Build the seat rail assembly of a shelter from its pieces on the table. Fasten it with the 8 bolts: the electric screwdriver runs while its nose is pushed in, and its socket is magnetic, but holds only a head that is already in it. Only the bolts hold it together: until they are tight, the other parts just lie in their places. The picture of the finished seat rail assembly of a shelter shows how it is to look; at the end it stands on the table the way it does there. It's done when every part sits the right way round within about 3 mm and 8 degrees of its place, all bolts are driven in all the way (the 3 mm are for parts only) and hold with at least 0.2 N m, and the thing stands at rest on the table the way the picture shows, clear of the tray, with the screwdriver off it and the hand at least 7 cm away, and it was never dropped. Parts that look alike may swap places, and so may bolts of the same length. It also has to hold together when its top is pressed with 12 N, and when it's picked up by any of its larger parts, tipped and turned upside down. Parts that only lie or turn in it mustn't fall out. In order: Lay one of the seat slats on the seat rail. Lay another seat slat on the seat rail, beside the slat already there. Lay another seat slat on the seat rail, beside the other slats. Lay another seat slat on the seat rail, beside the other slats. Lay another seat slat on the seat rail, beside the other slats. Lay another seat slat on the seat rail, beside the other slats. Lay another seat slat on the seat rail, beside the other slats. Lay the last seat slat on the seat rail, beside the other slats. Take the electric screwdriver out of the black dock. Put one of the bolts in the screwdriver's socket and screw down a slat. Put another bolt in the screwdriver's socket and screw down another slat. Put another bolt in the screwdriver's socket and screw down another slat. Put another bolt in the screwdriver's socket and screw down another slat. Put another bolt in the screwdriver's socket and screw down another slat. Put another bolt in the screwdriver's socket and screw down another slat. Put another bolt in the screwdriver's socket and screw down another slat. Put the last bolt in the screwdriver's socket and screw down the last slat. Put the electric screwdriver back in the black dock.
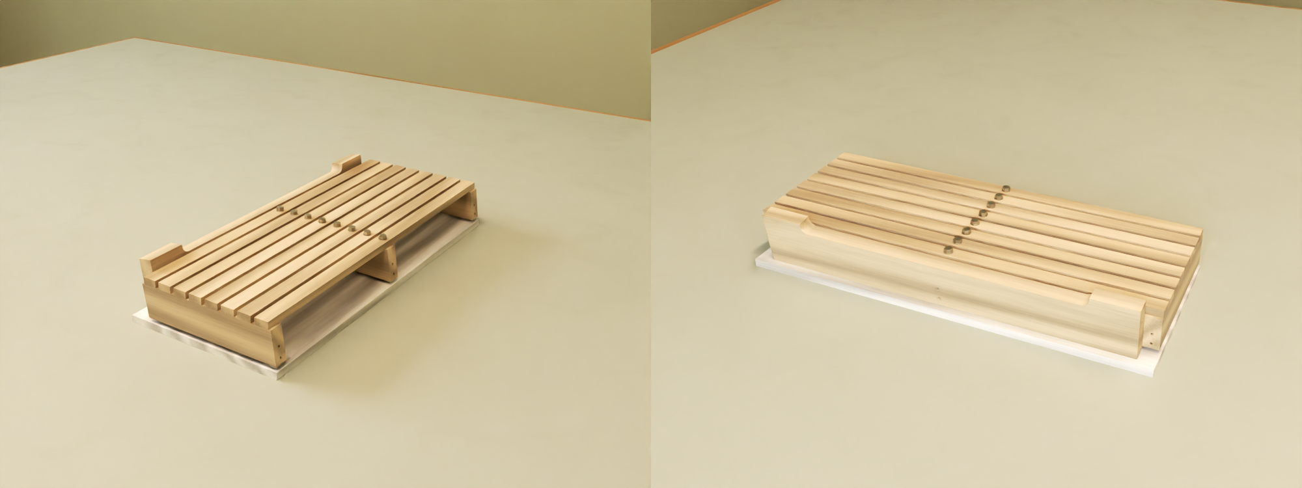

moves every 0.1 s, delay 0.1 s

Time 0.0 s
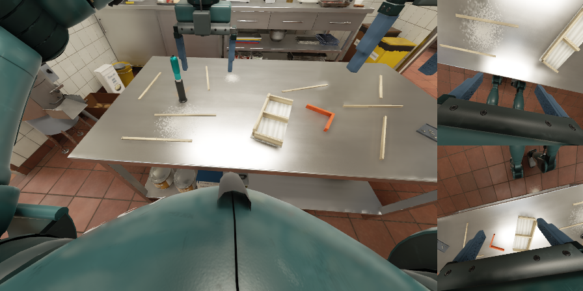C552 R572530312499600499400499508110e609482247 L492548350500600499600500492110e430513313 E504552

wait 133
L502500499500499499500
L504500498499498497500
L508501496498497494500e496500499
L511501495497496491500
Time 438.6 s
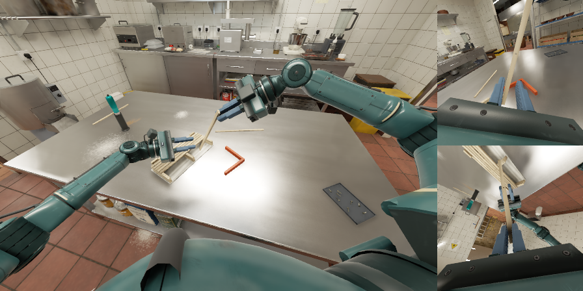C542 R499557344417556505527548417010e607546303 L476594359592514537526548416023e399582268 E485542

L519473492
L519475492501500499500e495488504
L518480494
L516487496
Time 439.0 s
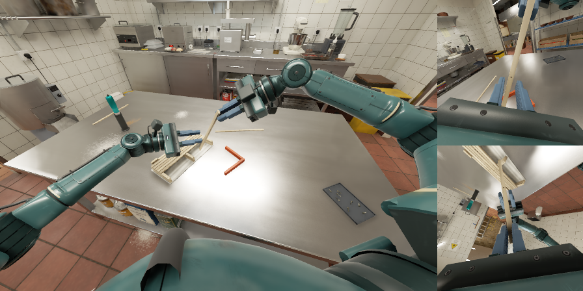C542 R499558344417556505527548417010e607546303 L484583356592513537527548417023e397578269 E485542

L512494499
L509498501
L506500502
L504501502
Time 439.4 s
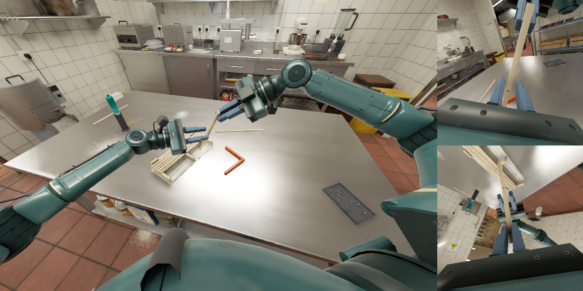C542 R499558344417556505527548417010e607546303 L490580355592513537527549417023e398576271 E485542

hold
L500500500
L500500500500500500476
L500500500
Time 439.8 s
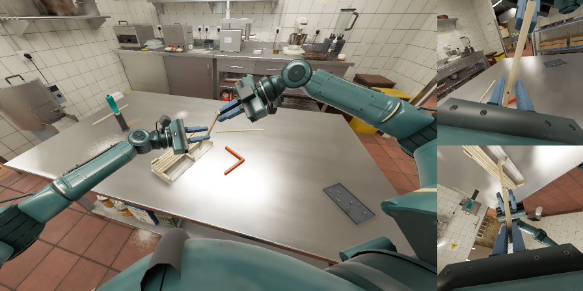C542 R499558344417556505527548417010e607546303 L491580355592513537527549417023e399576272 E485542

hold
hold
hold
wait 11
R500500500500500500520
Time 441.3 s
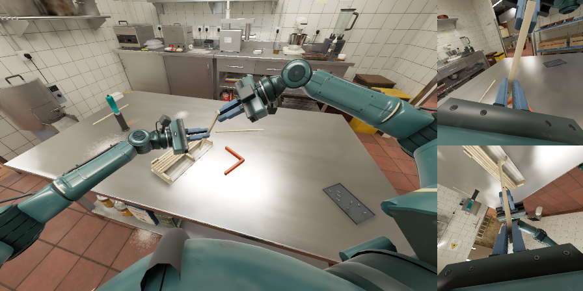C542 R499558344417556505527548417010e607546303 L491580355592513537527549417010e399576272 E485542

hold
hold
hold
hold
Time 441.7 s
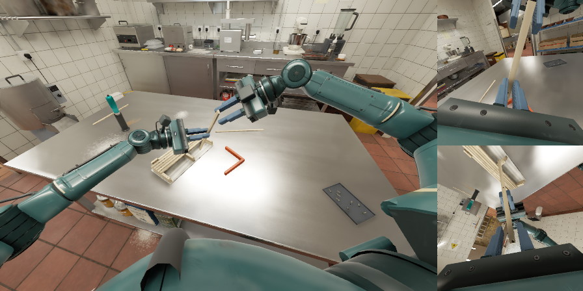C542 R499558344417556505527548417029e607546303 L491580355592513537527549417010e399576272 E485542

hold
R501499500
R504498500
R509495500
R516492500499500499500
R521491500497502498510
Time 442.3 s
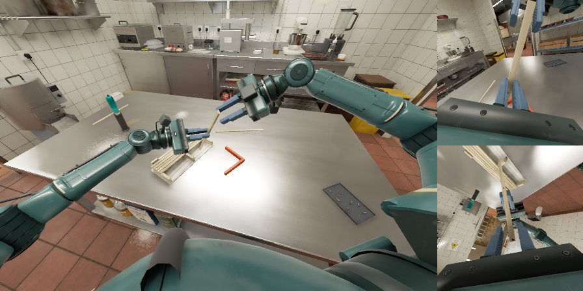C542 R501557344417555506527548417030e608545302 L491580355592513537527549417010e399576272 E485542

R525494501494508496500
R527499502490513494500 L499500500499500501500
R528507504485519491500 L495502500496499503500
R529513505482523489500 L490504501493498505500
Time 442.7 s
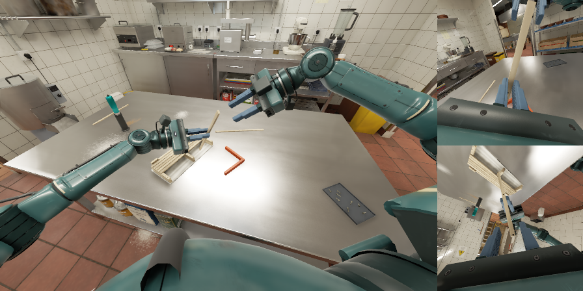C542 R511554345421561509520539410040e613543297 L491580355592513537526548416010e399576272 E485542

R529516505482527488500 L483508502488495508500
R530517504483529489500 L475511503483493511500
R530517504485530490500 L468514503479490514500
R529517504486531491500 L465516502476488516500e484444504
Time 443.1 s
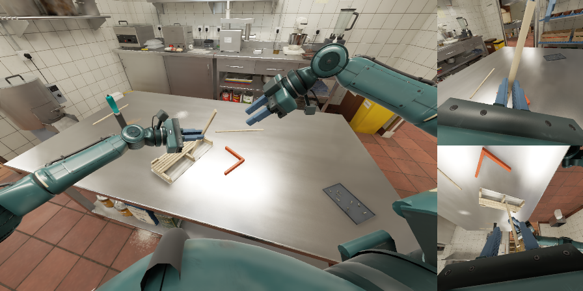C542 R523561347437576519488514402040e616541293 L484584356587530539527537411010e393566272 E485542

R529516504487532491500e504496495 L462517501476486517500
R528515503489532492500 L459516501477484517500
R526513503491530493500 L460515500479483517500
R523513502493525494500 L461516500480482517500
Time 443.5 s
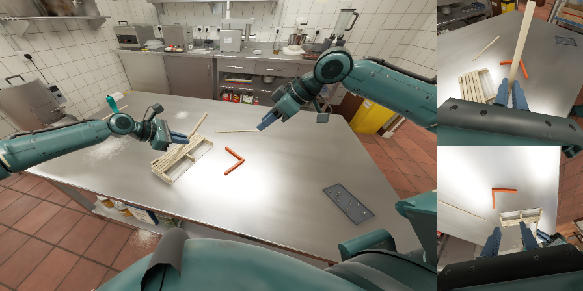C542 R535568349458587528446501416040e618540291 L468591357568562539540514409010e388544274 E485542

R517508502496518496500 L461513501481480517500
R510504501498511498500 L460512501482479517500
R504501500499505499500 L460512500484478518500
L461512500486478518500e520477510
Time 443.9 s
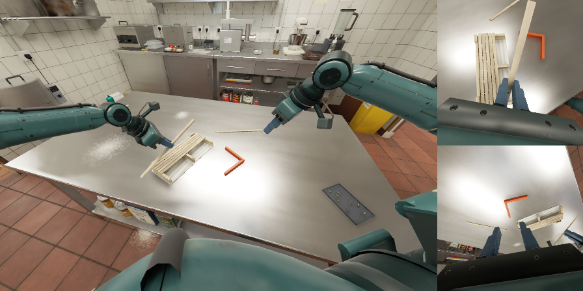C542 R543572349472591531424499435040e618540290 L451598357539586534562503422010e391530276 E485542

Re500499500 L461511501487478519500
R500500500 L460510501489477519500e520492512
Re501497499 L460509501491477520500e517503512
L460512500492477519500e515512512
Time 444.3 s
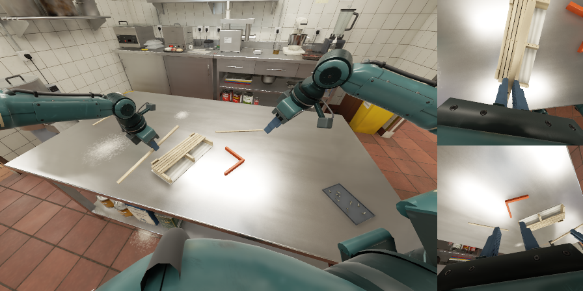C542 R543571349473591532423499436040e618540290 L433601357504597524583510445010e399522281 E485542

L465508501494479518500e515512512
L472508500496483516500
L480506500498489511500e510510508
L488503500499493507500
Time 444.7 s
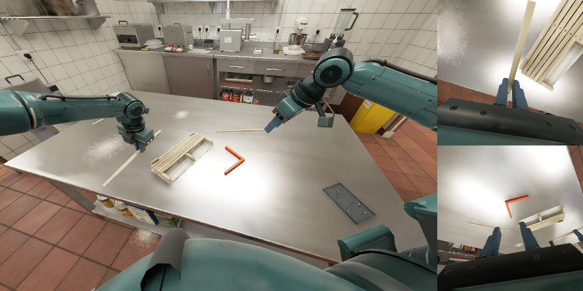C542 R543571349473591532423499436040e618539290 L418605357473596511591529470010e406526285 E485542

L495501500
L499500500
hold
hold
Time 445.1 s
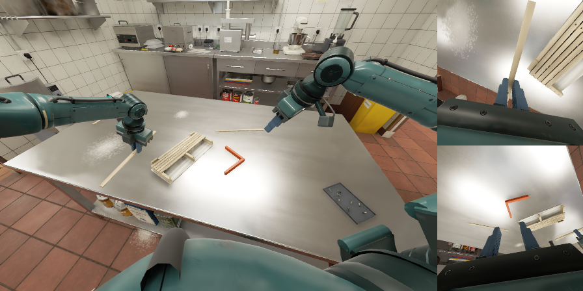C542 R543570349473591532424499436040e618539290 L415605357467594509591534476010e407527287 E485542

hold
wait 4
B500500496
B500500484
B500500467
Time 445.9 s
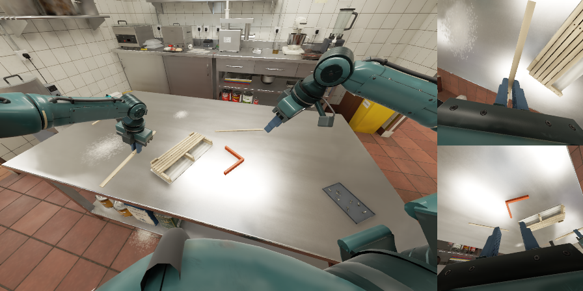C542 R543570349473591531424499436040e618539290 L415605357467594509591534476010e407527286 E485542

B500500451
B500500439
B500500433
B500500433
